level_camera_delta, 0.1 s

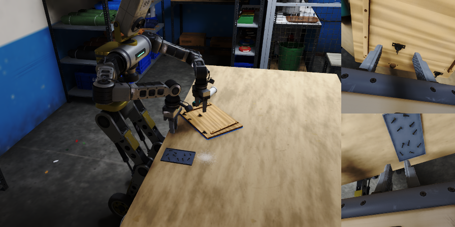R -14 757 1139, 0 100 0, -37 0 -93, 26. L 138 818 1438, 0 100 0, 47 0 -88, 64. Base. Camera 888, -2 51 86, 100 4 0

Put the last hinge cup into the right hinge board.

L500496500 B500500500
